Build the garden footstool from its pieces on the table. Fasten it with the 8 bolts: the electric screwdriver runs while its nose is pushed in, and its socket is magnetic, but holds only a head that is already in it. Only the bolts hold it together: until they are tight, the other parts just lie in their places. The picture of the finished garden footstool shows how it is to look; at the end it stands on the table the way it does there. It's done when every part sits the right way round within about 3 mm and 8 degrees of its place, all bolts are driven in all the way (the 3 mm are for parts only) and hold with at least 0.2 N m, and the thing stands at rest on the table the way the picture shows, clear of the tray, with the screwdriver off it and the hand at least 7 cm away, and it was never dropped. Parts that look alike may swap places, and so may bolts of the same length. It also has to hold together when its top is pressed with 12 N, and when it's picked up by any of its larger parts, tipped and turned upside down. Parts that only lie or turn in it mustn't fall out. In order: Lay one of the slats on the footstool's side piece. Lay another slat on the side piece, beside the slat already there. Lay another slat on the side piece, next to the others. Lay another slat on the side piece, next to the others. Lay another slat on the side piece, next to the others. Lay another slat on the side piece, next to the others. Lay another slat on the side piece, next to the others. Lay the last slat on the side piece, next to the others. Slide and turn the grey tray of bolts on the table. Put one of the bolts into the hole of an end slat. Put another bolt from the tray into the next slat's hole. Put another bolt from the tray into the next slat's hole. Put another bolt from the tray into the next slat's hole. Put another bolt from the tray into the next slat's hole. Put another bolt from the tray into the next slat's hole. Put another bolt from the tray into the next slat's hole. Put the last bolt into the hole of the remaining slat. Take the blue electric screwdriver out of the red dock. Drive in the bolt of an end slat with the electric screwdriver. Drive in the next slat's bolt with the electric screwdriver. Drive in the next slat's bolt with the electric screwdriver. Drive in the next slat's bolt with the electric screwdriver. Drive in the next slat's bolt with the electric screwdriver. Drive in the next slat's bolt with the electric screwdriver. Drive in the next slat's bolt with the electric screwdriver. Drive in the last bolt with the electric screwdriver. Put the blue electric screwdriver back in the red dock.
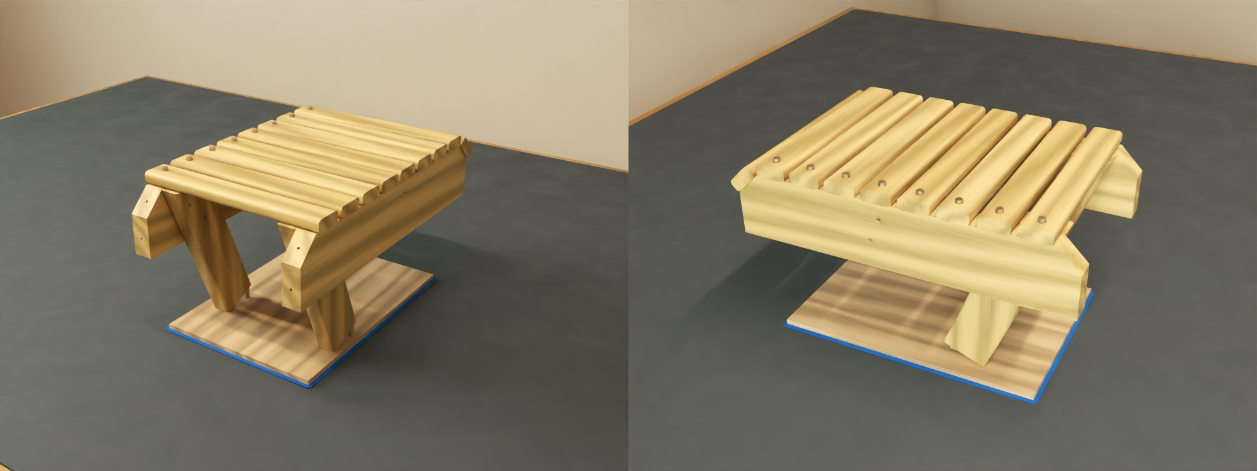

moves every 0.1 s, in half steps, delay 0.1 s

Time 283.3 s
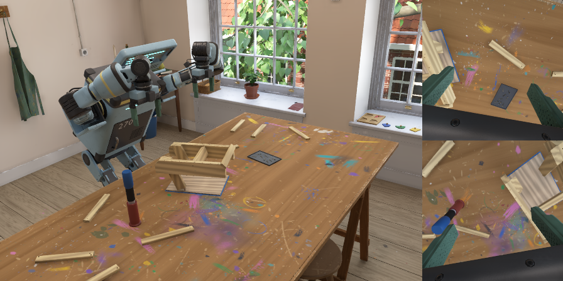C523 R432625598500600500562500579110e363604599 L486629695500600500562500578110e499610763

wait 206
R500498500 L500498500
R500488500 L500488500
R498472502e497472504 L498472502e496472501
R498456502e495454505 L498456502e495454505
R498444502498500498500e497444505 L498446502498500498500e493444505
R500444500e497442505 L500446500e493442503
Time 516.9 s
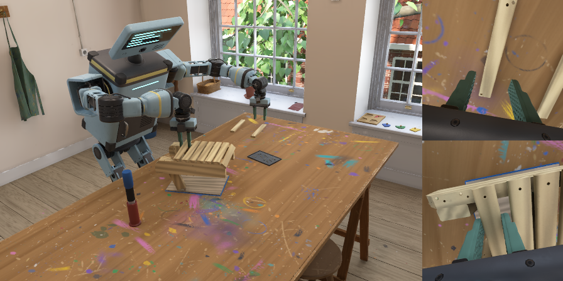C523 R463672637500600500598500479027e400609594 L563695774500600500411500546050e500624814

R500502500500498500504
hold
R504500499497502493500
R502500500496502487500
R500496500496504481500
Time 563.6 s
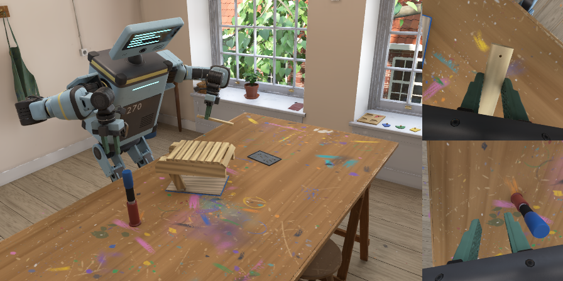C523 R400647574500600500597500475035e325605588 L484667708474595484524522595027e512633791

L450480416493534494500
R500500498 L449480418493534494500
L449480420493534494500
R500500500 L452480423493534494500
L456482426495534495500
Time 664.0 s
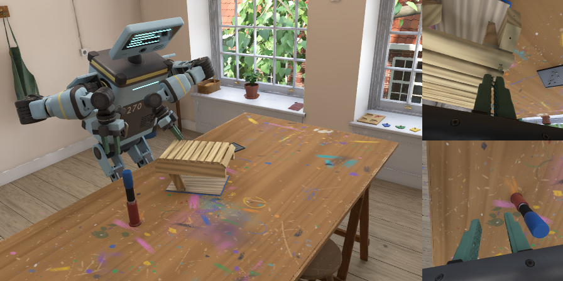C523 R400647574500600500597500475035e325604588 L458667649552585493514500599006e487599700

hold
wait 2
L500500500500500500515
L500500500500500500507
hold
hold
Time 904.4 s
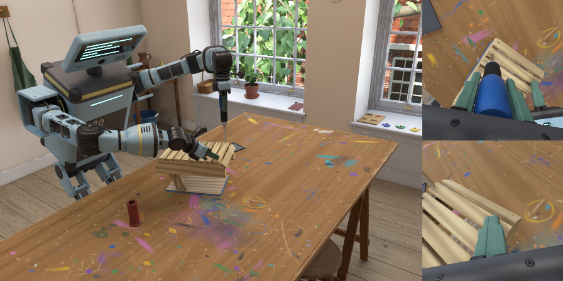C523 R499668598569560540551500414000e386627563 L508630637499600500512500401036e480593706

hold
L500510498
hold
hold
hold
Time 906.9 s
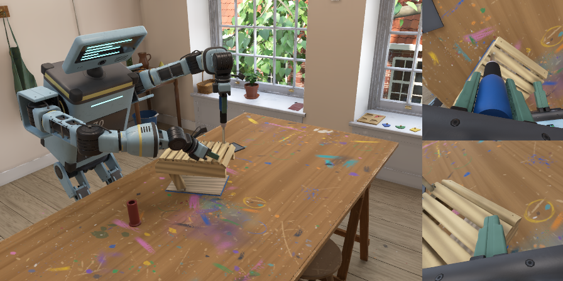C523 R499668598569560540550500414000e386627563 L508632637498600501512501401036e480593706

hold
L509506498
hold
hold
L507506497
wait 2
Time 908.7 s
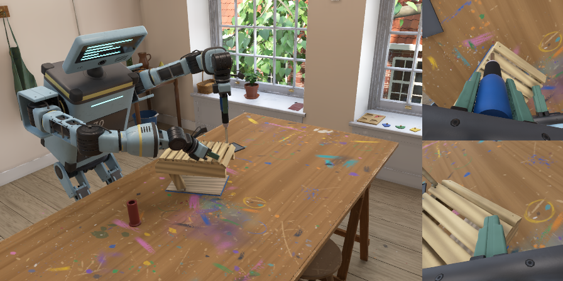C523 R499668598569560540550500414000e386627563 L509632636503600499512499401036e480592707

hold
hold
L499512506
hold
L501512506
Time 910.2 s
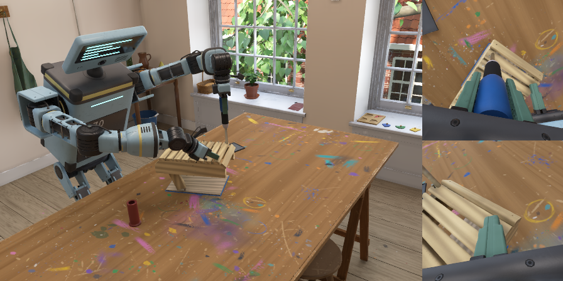C523 R499668598569560540551500414000e386627563 L508632635501600497511497401036e480593708

Re499508506
hold
hold
hold
L505512507
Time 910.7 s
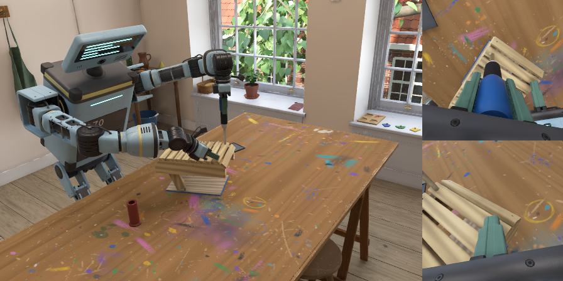C523 R499668599569560541551500414000e386628563 L508633636499600497511497401036e481598707

L507514506
hold
hold
hold
hold
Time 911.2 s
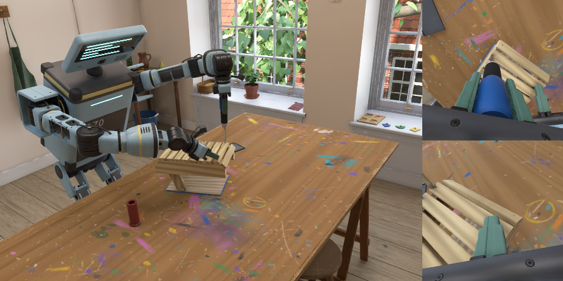C523 R499668599569560540551500414000e386628563 L509633638501600503512502401036e481598706

hold
hold
hold
hold
L505514507e508556479
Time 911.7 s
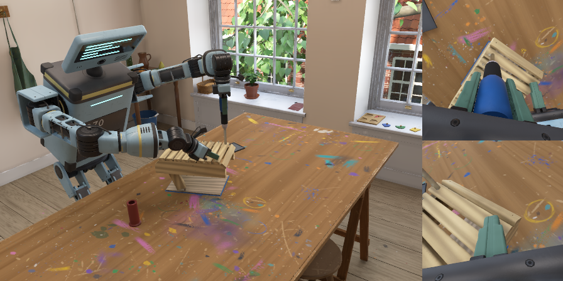C523 R499668598569560540551500414000e385628563 L508633636498600498511498401036e481599706

Re502500502 L507512504
hold
L507510493
hold
hold
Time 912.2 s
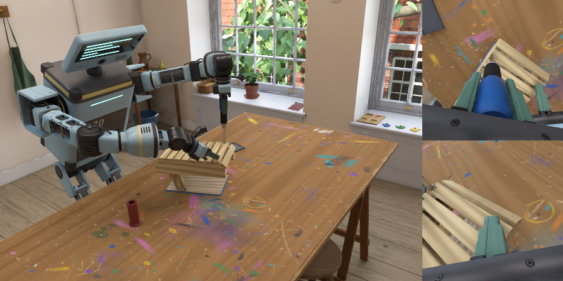C523 R499668599569560541551500414000e386628563 L508633637499600502512502401036e482603704

hold
L505510495
L505512495
hold
hold
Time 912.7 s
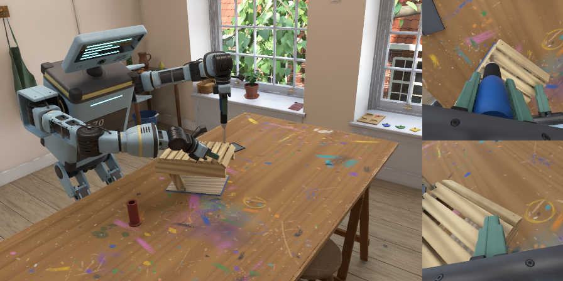C523 R499668599569560540551500414000e386628563 L508633637501600503512503401036e482603704

L502512492
hold
hold
hold
Le504556489
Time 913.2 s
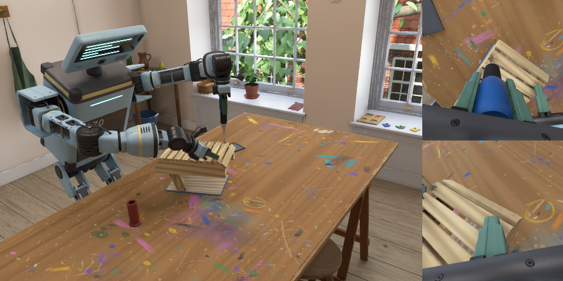C523 R499668599569560540551500414000e386628563 L508633637500600502512502401036e482603704

hold
hold
hold
hold
hold
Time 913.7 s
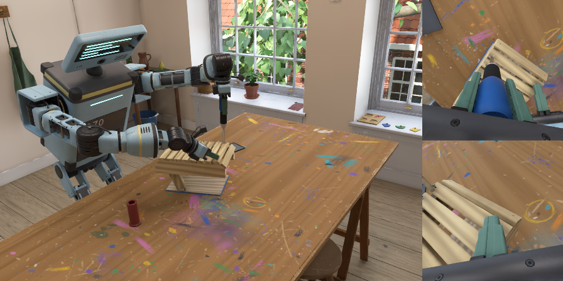C523 R499668598569560540551500414000e386628563 L508633637500600501512501401036e482609702

hold
hold
R502506498 L503512496
hold
hold
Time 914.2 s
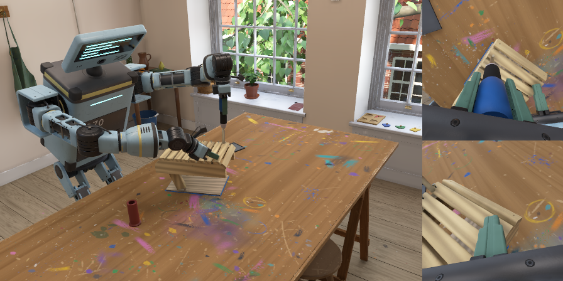C523 R499668599569560540551500414000e386628563 L508633637500600500512500401036e483609703

hold
hold
hold
hold
L503510496
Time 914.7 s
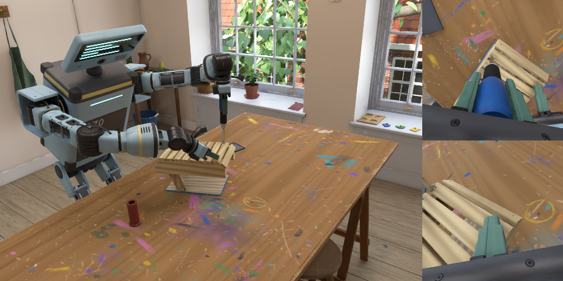C523 R499668599569560540551500414000e386628563 L508633637500600501512500401036e483609702

hold
hold
hold
hold
hold
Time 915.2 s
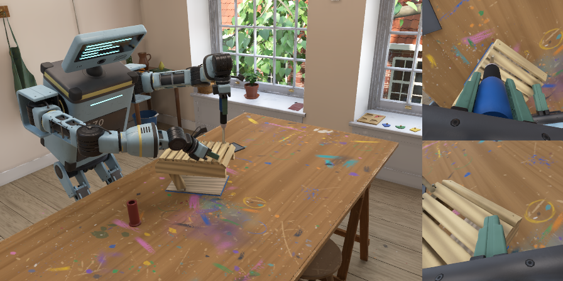C523 R499668599569560540551500414000e386628563 L508633637500600500512500401036e483609702

hold
hold
hold
hold
hold
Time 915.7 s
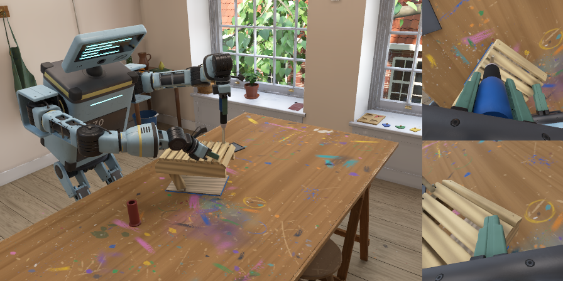C523 R499668599569560540551500414000e386628563 L508633637500600500512500401036e483609702

hold
hold
hold
hold
hold
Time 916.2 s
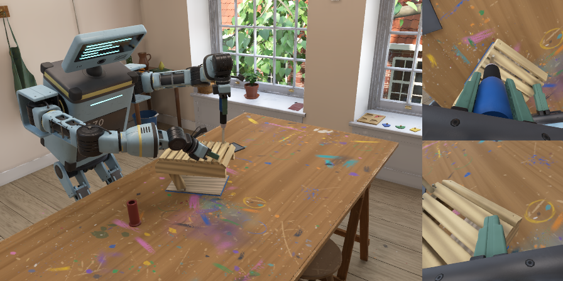C523 R499668599569560540551500414000e386628563 L508633637500600501512501401035e482609702

hold
L503512496
L503512496
hold
hold
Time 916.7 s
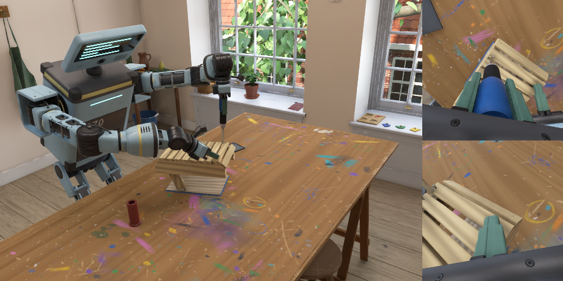C523 R499668599569560540551500414000e386628563 L508633637500600501512501401036e482609702

hold
hold
hold
hold
hold
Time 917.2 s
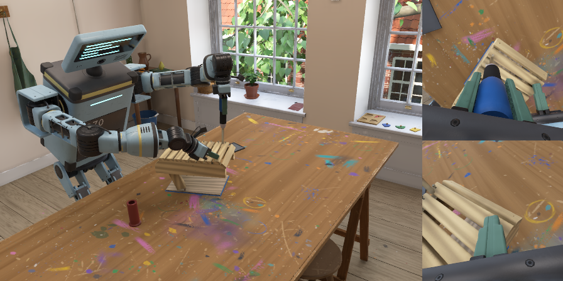C523 R499668599569560540551500414000e386628563 L508633636500600500512500401036e483609702

hold
hold
L503512495
L505510497
hold
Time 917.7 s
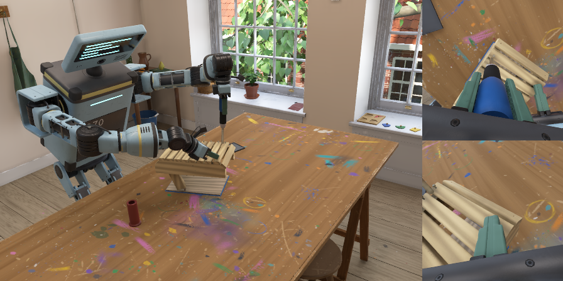C523 R499668599569560541551500414000e386628563 L508633637499600500512500401036e482609702

hold
hold
hold
hold
hold
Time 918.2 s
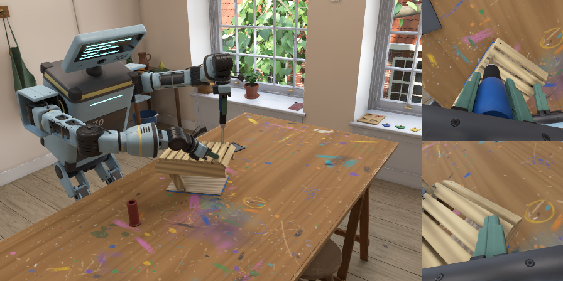C523 R499668599569560540551500414000e386628563 L508633637500600500512500401036e483609702

hold
hold
hold
hold
hold
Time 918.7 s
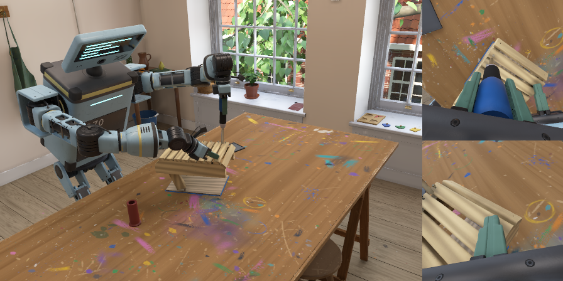C523 R499668599569560540551500414000e386628563 L508633637500600500512500401036e483610702

hold
hold
hold
L505512497
hold
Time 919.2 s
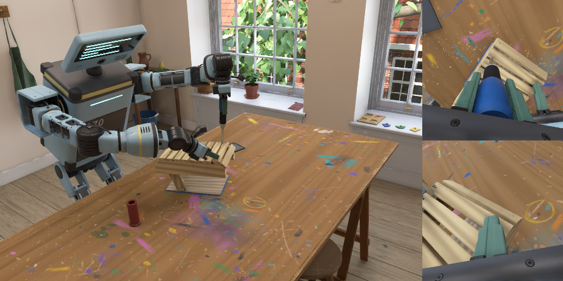C523 R499668599569560540551500414000e386628563 L508633637499600500512500401036e483610702

L504510499
hold
hold
hold
hold
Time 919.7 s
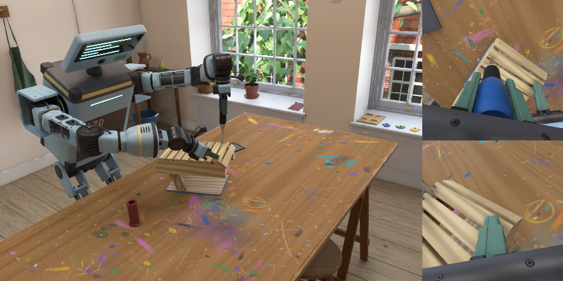C523 R499668599569560540551500414000e386628563 L508633637500600500512500401036e483609702

hold
hold
hold
hold
hold
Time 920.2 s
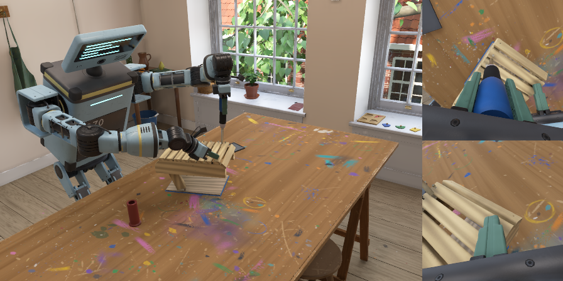C523 R499668599569560540551500414000e386628563 L508633637499600501511501401036e482609702

hold
hold
hold
hold
hold
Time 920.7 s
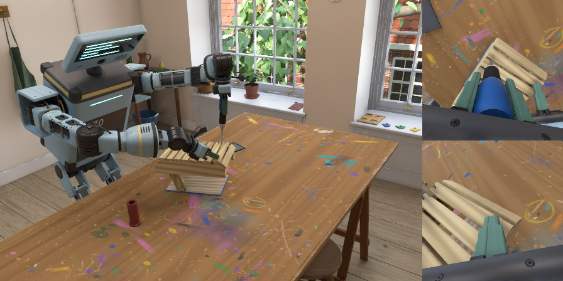C523 R499668598569560540551500414000e386628563 L508633636500600498512499401036e483610703

hold
hold
L502510498
hold
hold
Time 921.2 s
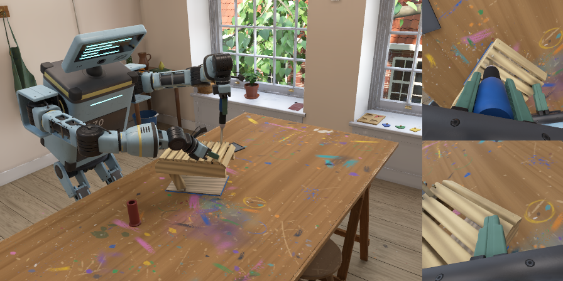C523 R499668598569560540551500414000e386628563 L508633636500600499512499401036e483610703

hold
hold
hold
hold
hold
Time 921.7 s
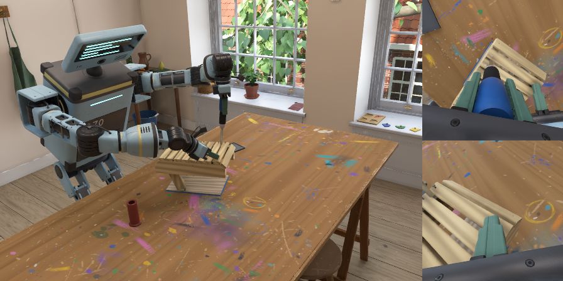C523 R499668598569560540551500414000e386628563 L508633637500600499512499401036e483610703

hold
hold
hold
hold
hold
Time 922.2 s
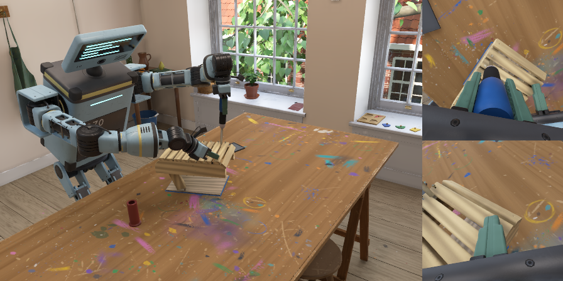C523 R499668598569560540551500414000e386628563 L508633636500600499512499401036e483610703

hold
hold
hold
hold
hold
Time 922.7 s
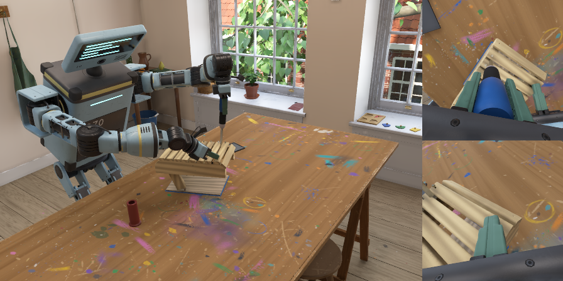C523 R499668598569560540551500414000e386628563 L508633636500600499512499401036e483610703

L502508500e501494504
hold
L502506502e499490506
L502504502
L502506502e500488508
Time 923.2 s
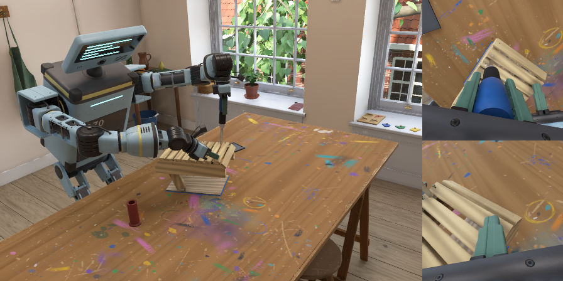C523 R499668598569560540551500414000e386627564 L508633637500600499512499401036e482607704

L502508502
L501502504e501490506
L502500502
L502502502e499488506
L500500502
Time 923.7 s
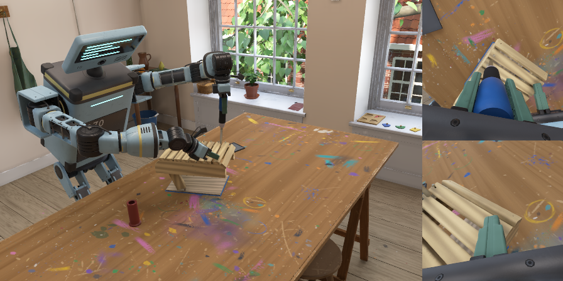C523 R499668598569560540551500414000e386628563 L508633637500600500512500401036e482604706

L500500502e499486504
L500496500
L500492500e498484500
L500484498
L500478498e496478497
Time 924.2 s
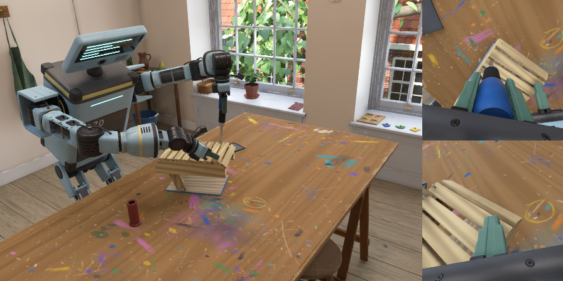C523 R499668598569560540551500414000e386628563 L508631638500600500512500401036e482601706

L499476496500500498500
L499474496501500494500e495474497
L497480493501500494500
L498486491499500494500e494478499
L497496495
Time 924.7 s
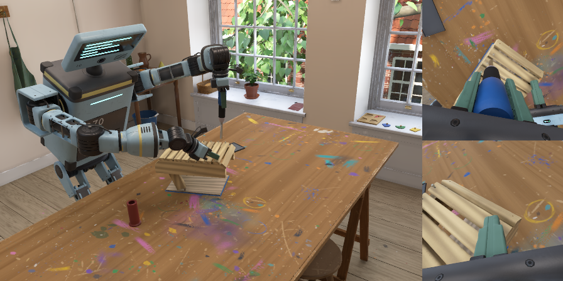C523 R499668598569560540551500414000e386628564 L507626637504600500512500401036e480595705

hold
hold
L502500498
hold
hold
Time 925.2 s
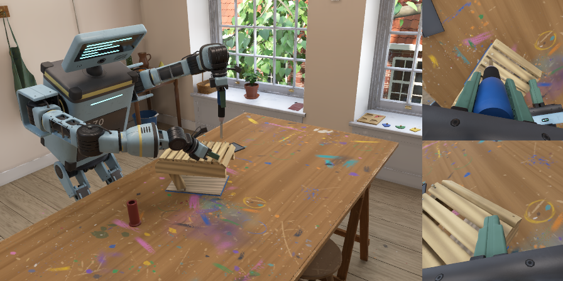C523 R499668598569560540551500414000e386628564 L507625636505600500512500401036e480594705

hold
hold
hold
hold
hold
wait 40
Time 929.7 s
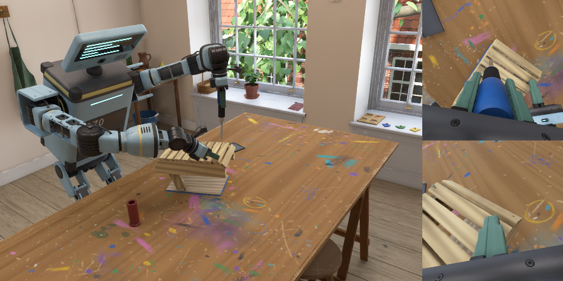C523 R499668598569560540551500414000e386628564 L507625636505600500512500401036e480594705

hold
hold
hold
hold
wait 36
L504500501500500498500
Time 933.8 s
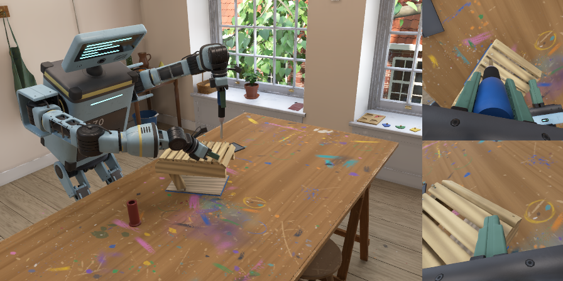C523 R499668598569560540551500414000e386628564 L507625636505600500512500401036e480594705

L506502501501500496500
L510504502501500494500
L512506500501500494500
L510508500501500494500
L504508499
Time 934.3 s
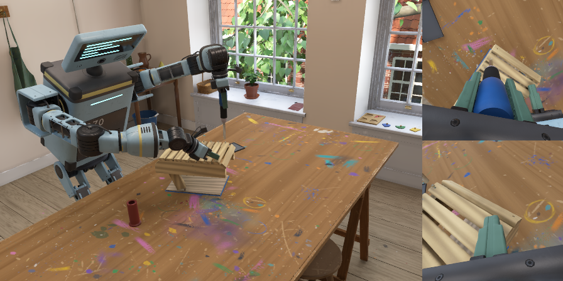C523 R499668598569560540551500414000e386628564 L509627637510599501512500401036e480595706

L500506498
L500504500
hold
hold
hold
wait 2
